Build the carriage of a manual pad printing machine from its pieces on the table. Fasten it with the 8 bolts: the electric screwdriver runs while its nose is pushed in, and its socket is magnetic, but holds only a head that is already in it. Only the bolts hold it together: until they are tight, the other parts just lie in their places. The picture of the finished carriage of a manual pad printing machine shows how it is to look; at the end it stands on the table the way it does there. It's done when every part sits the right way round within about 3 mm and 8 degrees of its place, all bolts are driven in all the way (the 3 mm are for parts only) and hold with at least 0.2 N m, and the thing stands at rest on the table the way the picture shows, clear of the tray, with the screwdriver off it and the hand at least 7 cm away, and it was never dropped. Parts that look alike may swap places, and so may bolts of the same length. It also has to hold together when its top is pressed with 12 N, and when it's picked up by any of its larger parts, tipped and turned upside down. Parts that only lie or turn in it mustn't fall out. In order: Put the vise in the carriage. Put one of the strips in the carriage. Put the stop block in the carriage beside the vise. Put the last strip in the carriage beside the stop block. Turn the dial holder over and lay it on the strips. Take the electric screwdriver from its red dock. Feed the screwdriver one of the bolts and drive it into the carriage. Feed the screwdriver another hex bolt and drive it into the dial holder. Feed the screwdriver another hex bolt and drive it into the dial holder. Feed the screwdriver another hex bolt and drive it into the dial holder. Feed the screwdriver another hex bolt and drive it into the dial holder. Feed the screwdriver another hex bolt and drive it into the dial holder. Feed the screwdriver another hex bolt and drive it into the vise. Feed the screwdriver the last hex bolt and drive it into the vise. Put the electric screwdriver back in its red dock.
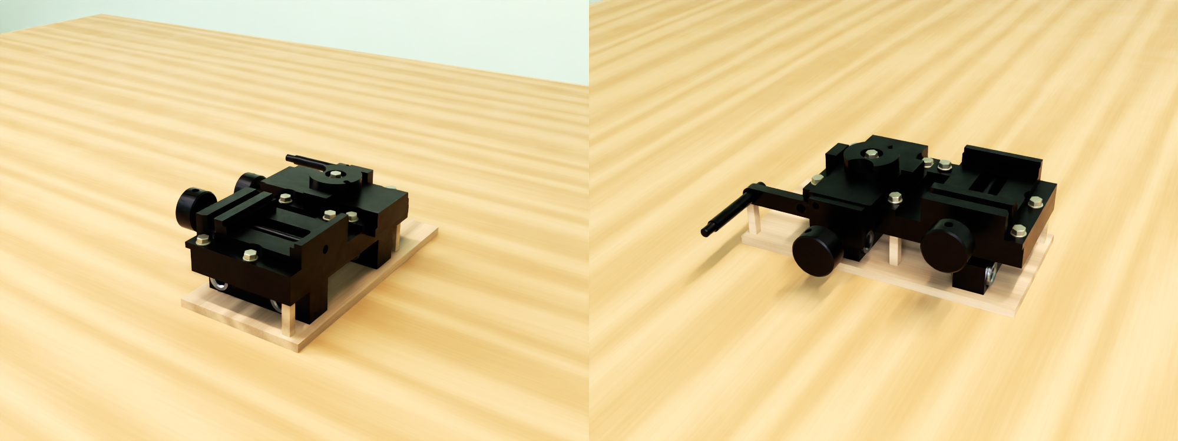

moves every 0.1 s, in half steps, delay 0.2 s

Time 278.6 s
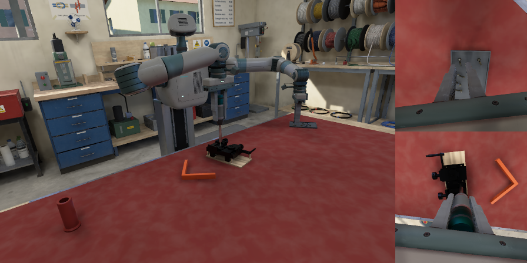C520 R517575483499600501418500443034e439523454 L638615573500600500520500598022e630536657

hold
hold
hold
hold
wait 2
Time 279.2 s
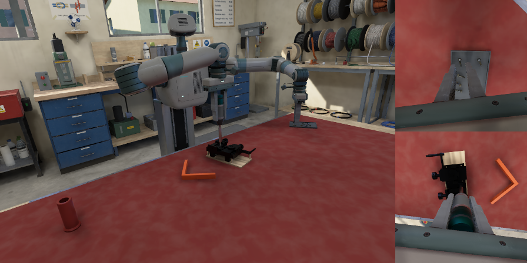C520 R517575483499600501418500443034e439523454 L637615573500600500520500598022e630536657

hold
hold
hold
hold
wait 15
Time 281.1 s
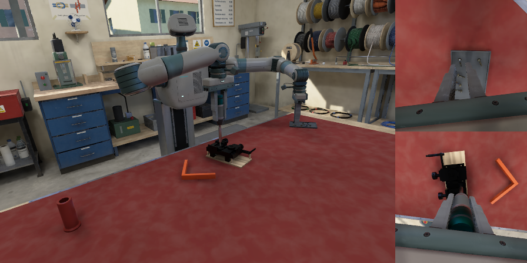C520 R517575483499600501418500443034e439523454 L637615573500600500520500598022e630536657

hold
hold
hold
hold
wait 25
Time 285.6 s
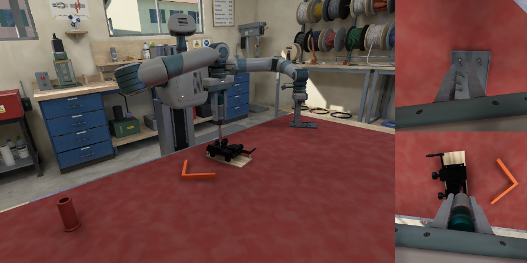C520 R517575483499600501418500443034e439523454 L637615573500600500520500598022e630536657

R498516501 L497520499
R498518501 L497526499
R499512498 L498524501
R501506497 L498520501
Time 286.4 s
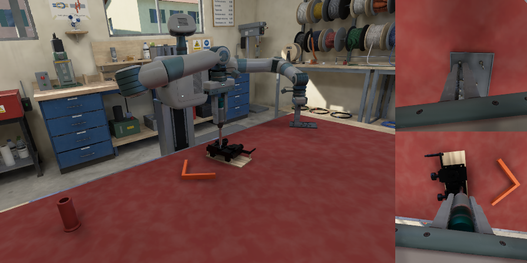C520 R517578483499600501418499443034e440525453 L638620573500600500520500598009e630538656

R491498505 L498500501
R488494502
R490494497
R493496492
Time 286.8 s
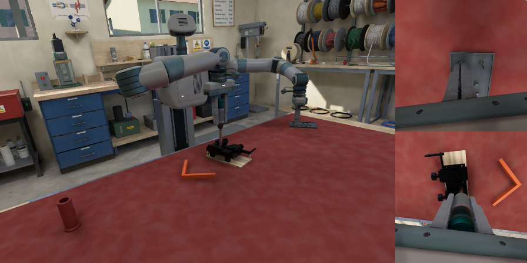C520 R517579483499600501418500443034e440525453 L638620573500600500521500598003e630538656

R497498492
R503500497
R505500502
R502502506
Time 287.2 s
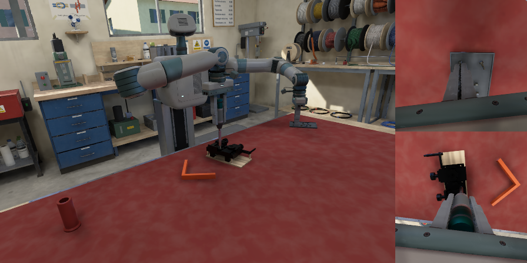C520 R516578482499600501418500443034e438525453 L638620573500600500521500598003e630538656

R498502505
R494502502
R496500499
R497500499
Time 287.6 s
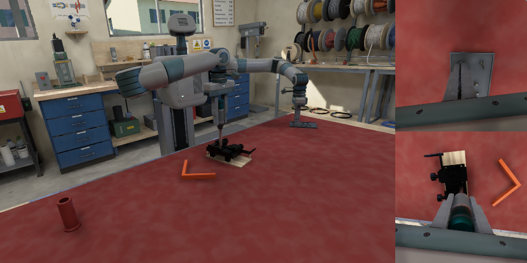C520 R517579483499600501418499443034e440526453 L638620573500600500521500598003e630538656

hold
hold
hold
hold
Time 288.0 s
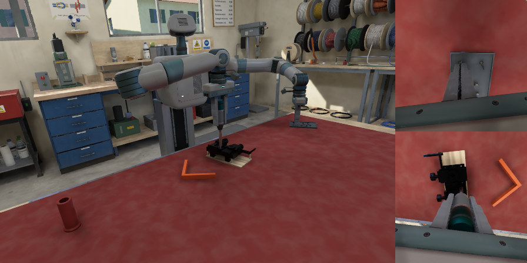C520 R517580483499600501418500443034e439526453 L638620573500600500521500598003e630538656

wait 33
R498500501 L497490499
R496506501 L494478496498498501500
R496510501 L479464478496494508500
R496512501 L458458455495488515500
R496514501 L438462429493484522500
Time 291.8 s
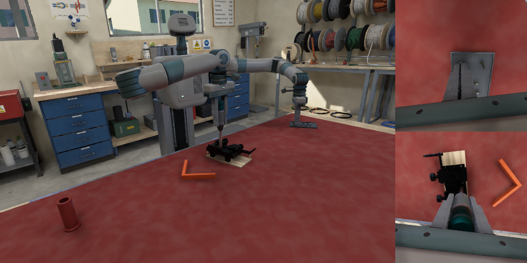C520 R517580483499600501418499443034e439526453 L637619572499600500520501598003e630538656

L427470409491482527500
L420476401490480531500e514504431
L417478400489480534500
R496508501 L415478401489478534500
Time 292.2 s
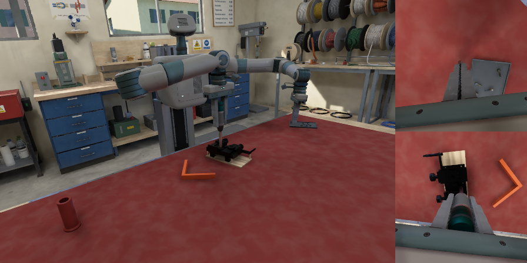C520 R517581483499600500418500443034e439527453 L629614563489599496512505599003e632538650

L413478401491478533500
L413476401491478535500
R496508501 L415476401491480535500e505514430
L417476400493480534500
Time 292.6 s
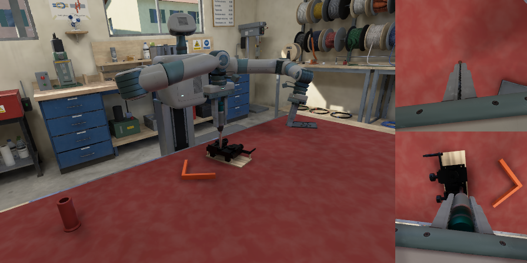C520 R517581483499600500418499443034e439527453 L614610544470594487496512599003e633539639

R496508501 L417478400493482534500
L417474398496482536500
R496508501 L415474399496482536500
L417474398496482536500
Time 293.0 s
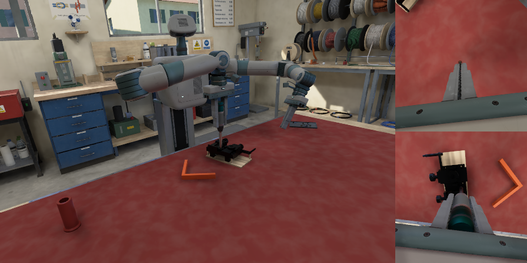C520 R517582483499600500418499443034e439528453 L600607527453586480483513598003e634542627

L417474400496482537500e488530426
R496508501 L417472400496482537500
L419474404498484537500
R498510501 L422474407498484537500
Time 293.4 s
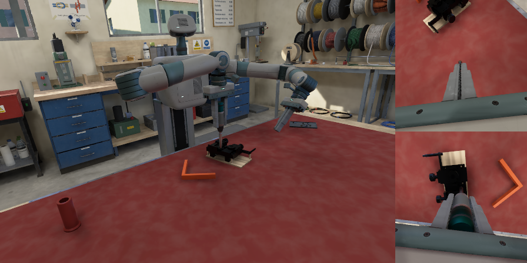C520 R517582483499600500418500443034e439528453 L586603510438574474471509595003e632546615

L428476413500486534500
L443480429499488528500
L458484449499492520500
R496508501 L477490472
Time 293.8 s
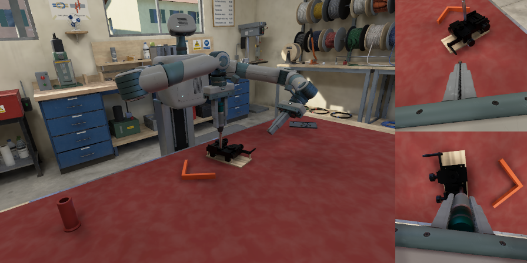C520 R517582483499600501418500443034e439528453 L573599495427560468461502592003e629552603

hold
hold
R498508501 L498498501500498500500
hold
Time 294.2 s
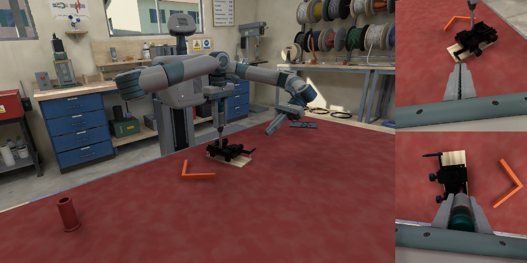C520 R517582483499600500418500443034e439528453 L569597490424555466459500591003e627555598

hold
R496508501
R496508501
hold
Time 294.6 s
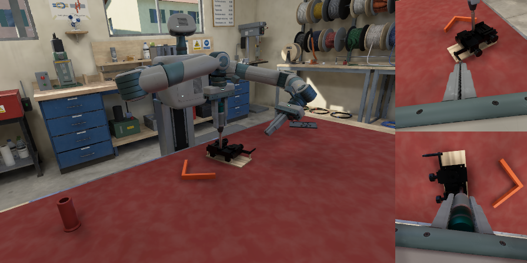C520 R517583483499600501418500443034e439528453 L569597490424555465458500591003e627555598

R498508501
hold
hold
hold
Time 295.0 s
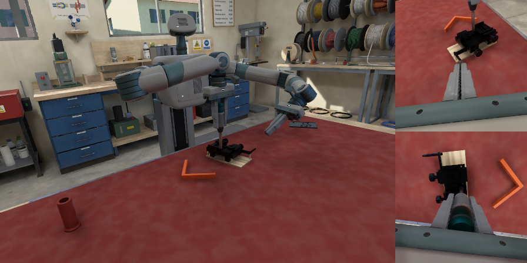C520 R517583483499600501418500443034e439528453 L569597490425556465458500591003e627555599

hold
hold
hold
hold
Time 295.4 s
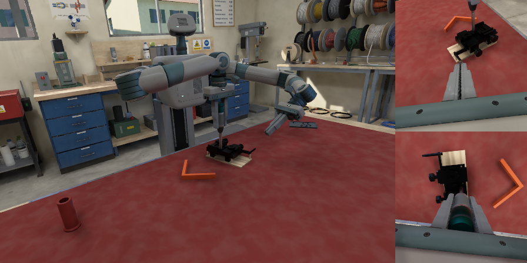C520 R517583483499600501418500443034e439528453 L569597490425556465458500591003e627555599

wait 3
R496504501
R496496501
R503482501
R511464502503500497500
R535448502505500490500
R571436502508500476500
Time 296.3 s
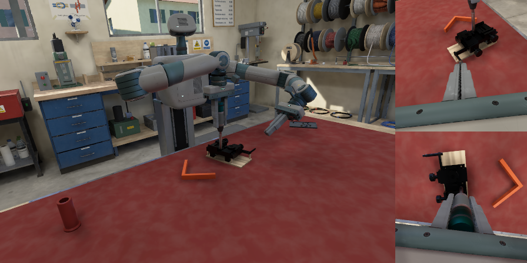C520 R517582483499600501418499443034e439527453 L569597490425556465458500591003e627555599

R598440501512500468500
R616444498515500465500
R622446496516502462500e536508506
R625444498518502462500 Le499496492
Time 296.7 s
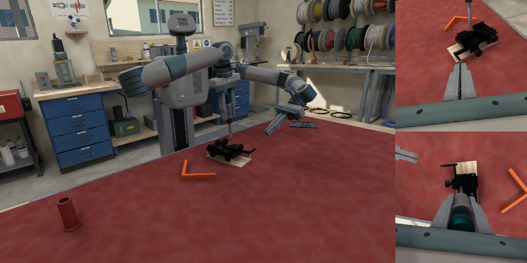C520 R527574483509599505418510443034e442525454 L569597490425556465458500591003e627555599

R614452499515500465500
R601470502513500470500
R576492504509500478500
R549508506
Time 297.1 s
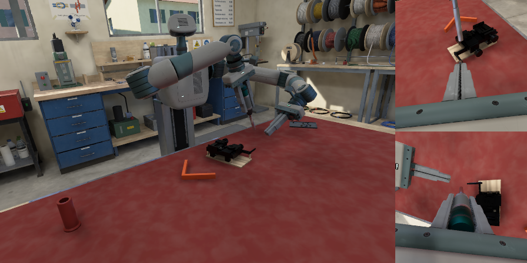C520 R550564482530594516423534446034e449526455 L569597490425556465458500591003e628555599

R525512504
R508508504
hold
hold
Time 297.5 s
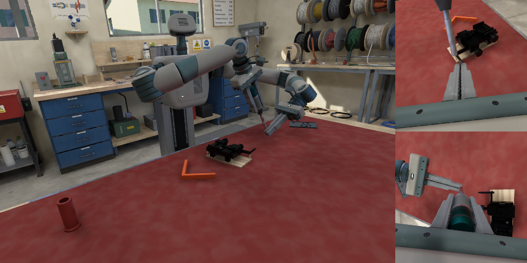C520 R558566482537591519426541447034e453530456 L569597490425555465458500591003e628554599

L498498501
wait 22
R497498503
R496502508
R496506512
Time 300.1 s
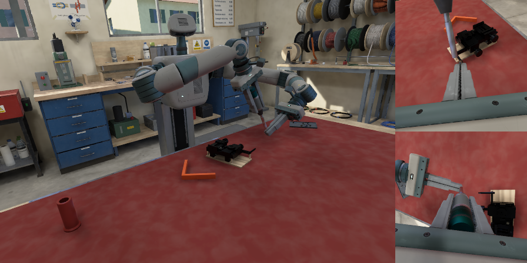C520 R558566482537591518426541447034e453530456 L569597490425555465458500591003e628554599

R495512515
R497514514
R500512511 L498496501
R500508506
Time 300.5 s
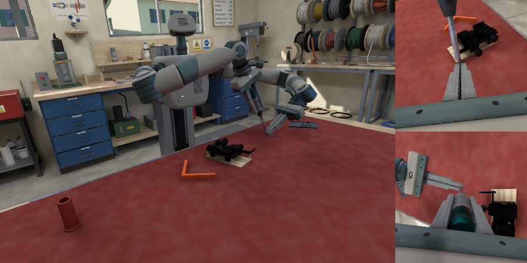C520 R558568484537591518426541447034e453531456 L569597490425555465458500591003e628554599

R498504507
R496502508
R500500506
R503498503
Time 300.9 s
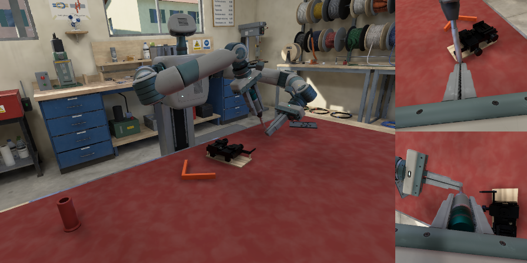C520 R558570485538591518426541447034e453532456 L570598490425556465458500591003e628554599

R506498498
R502500495
R498502494
R494504496
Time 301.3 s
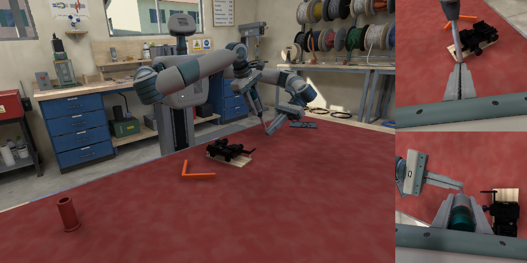C520 R559569485537591519426541447034e454532456 L570598490425556465458500591003e628554598

R491504499
R492502503
R495500508
R499500509503514503500
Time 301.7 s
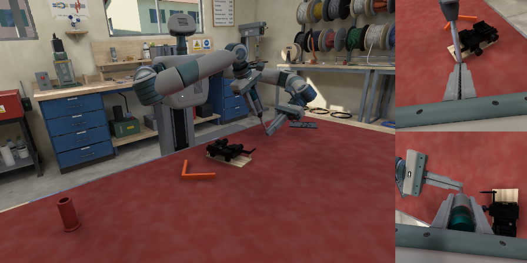C520 R558570485538591519426542447034e453533455 L570598490425556465458500591003e628554598

R504498505516540509500
R505498502529566515500
R504500499538586518500
R500502500541598519500
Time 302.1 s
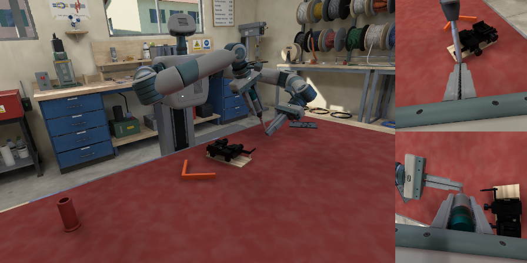C520 R558569485538591518419542459034e453532455 L570597490425556465458500591003e628554598

R498502501543604519500
R497502503542604521500
R499500503542602521500
R501500502536586517500
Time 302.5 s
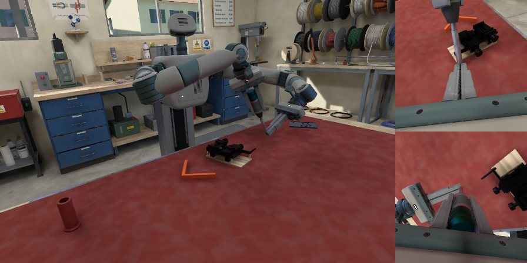C520 R559570485538591519407537509034e453532456 L570597490425556465458500591003e628554598

R501500502523554511500
R499500503510526505500
L496496501
hold
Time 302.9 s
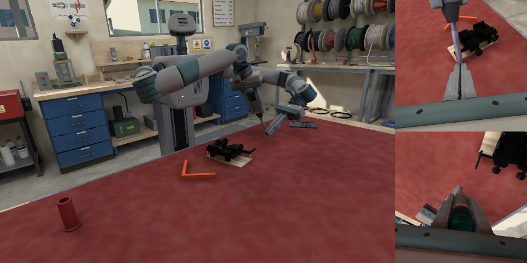C520 R559570485538591518422520559034e453531456 L570597490425556465458500591003e628554598

hold
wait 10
L496496501500500500514
hold
hold
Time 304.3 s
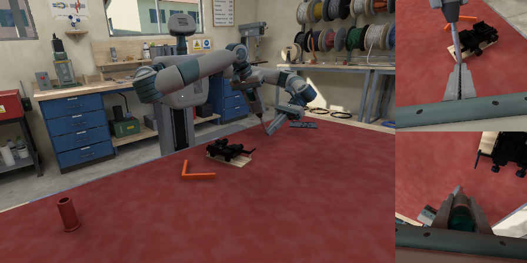C520 R559570485538591518424519562034e453531456 L570597490425556465458500591003e628554599

R498494501
L501500502
R496486499 L508494505
R490480497 L519486512
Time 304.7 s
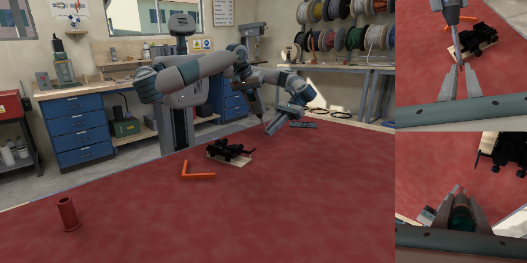C520 R559570485538591518424519562034e453531456 L569597490425556465458500591017e628554598

R478466493498494501500 L537480525511488502500
R465456491496488501500 L554478538527476505500
R457462492493476505500 L561486550546460509500
R450476492489466506500 L563498558559448511500
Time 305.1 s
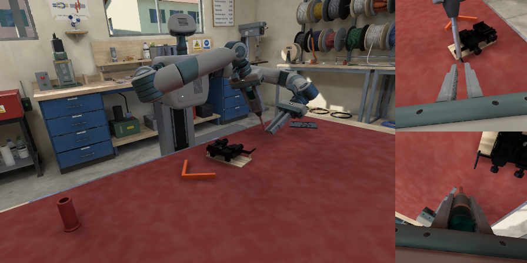C520 R557567485537591518423519561034e453530455 L574595492425556464455497589017e628553600

R449492495486458507500 L562508560566440512500
R447500496486456507500 L561512563568436512500
R448504497484454510500e491488499 L561512563568434512500e512446545
R447504496484454510500 L559510564568434512500
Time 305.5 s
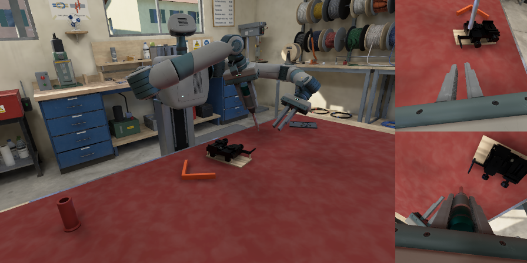C520 R551564483532593519414520547034e450527455 L583595500431563463436471571017e632546610

R447504496484454510500 L558510562569432514500
R449502493486454507500 L559510564566430512500
R447506494486454507500 L559510564564430511500
R447506494486454507500 L559512564561428510500
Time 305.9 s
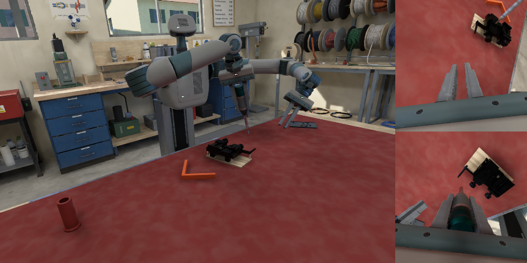C520 R541565483521596518403518517034e448525455 L595597512441574466419444519017e634537619

R447506496484454510500 L558512562559426511500
R449504495484454510500 L558512562557422509500e500464530
R451504494484454510500 L558510562554420508500
R450502492486452507500 L559510564553420504500
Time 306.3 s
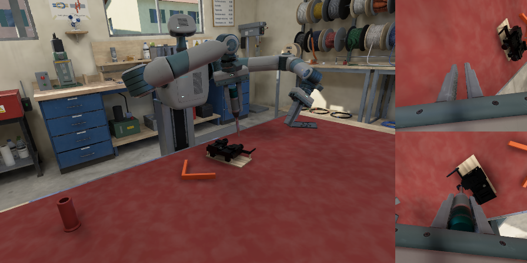C520 R533567481512598514401514489034e446525454 L605600522450582471426442465017e634531625

R449504493486452507500e483482500 L559510564550418503500
R450504492486454507500e479474501 L561510563548418504500e495474527
R453514494486458509500 L561508563546416503500
R459524493488464507500 L561506563543414501500
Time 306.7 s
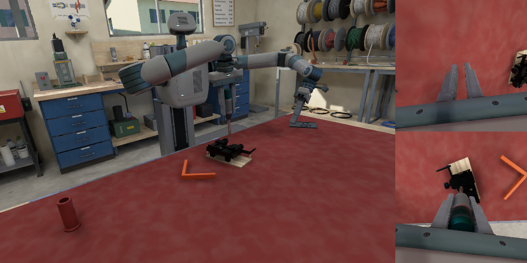C520 R525568480504600507408507462034e443522454 L616602532460588475456458421017e634526632

R471530496491474505500 L561506563540412500500
R482528498 L558508562538412499504
R491518499 L559508564535410498500
L559510564533410497500
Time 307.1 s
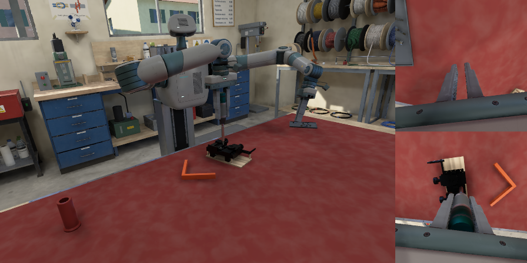C520 R519572479500600501417500444034e440521454 L626604543470593480502480402018e633522638

R498500501 L560510566530410495500e495488527
L560508566528408494500
L559508564525408493500e496504529
L559506564523408492500
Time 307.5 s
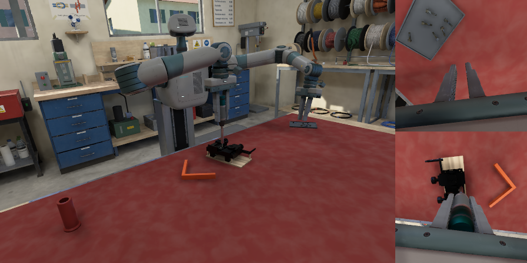C520 R519574479499600501418500443034e440522454 L637606553481597485551497414021e632521644

L559508564522408490500
L559508564523408487504
L554516561522412490500
L548526555520422491500
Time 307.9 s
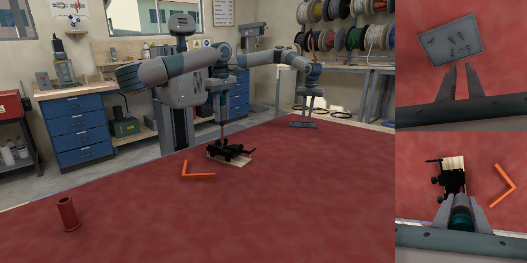C520 R519574479499600501418500443034e440522454 L648607564492599491588503452021e631521650

L534534541512446493500
L519536523507470495500
L505526509
L499512503502496499503
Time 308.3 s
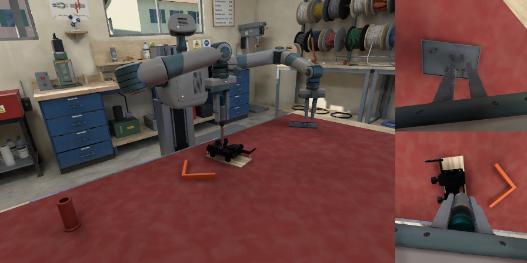C520 R519574479499600501418500443034e440522454 L655612572499600499600501492025e631523652

hold
L498498501500500500494
hold
hold
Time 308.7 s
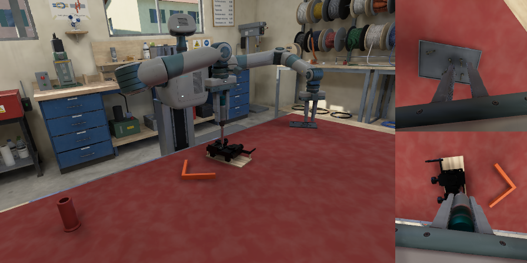C520 R519574479499600501418500443034e440522454 L656615573499600500600501495024e631523651

hold
hold
hold
hold
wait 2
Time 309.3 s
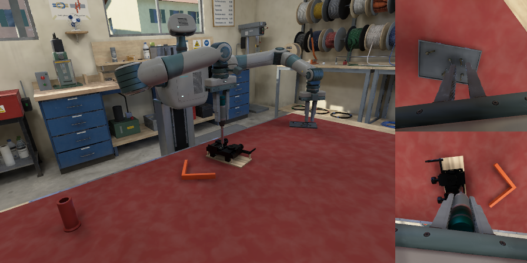C520 R519574479499600501418500443034e440522454 L656615573499600500600501495022e631524651

hold
hold
hold
hold
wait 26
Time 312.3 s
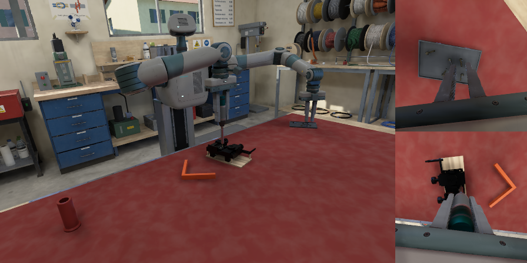C520 R519574479499600501418500443034e440522454 L656615573499600500600501495022e631524651

hold
hold
hold
hold
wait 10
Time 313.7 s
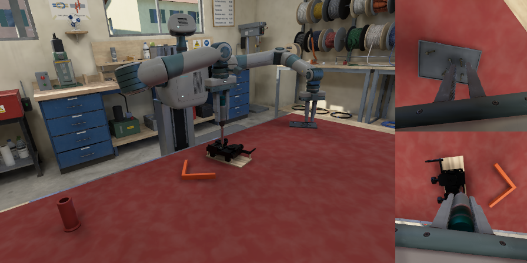C520 R519574479499600501418500443034e440522454 L656615573499600500600501495022e631524651

hold
hold
hold
hold
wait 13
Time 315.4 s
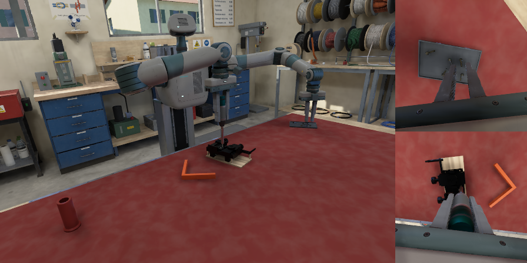C520 R519574479499600501418500443034e440522454 L656615573499600500600501495022e631524651

hold
hold
hold
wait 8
L498496501499500498492
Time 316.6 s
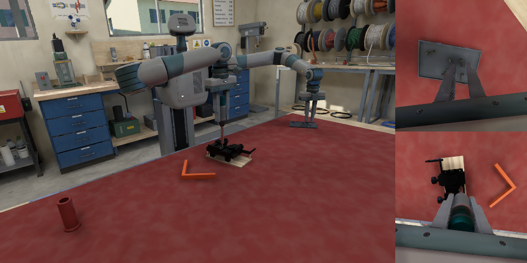C520 R519574479499600501418500443034e440522454 L656615573499600500600501495022e631524651

R496500501 L498502501501504497500
R496504501 L497512499501506497494
R496512499 L497520499500508500500
R497518499 L497524499500508500500
R498518501 L497522499
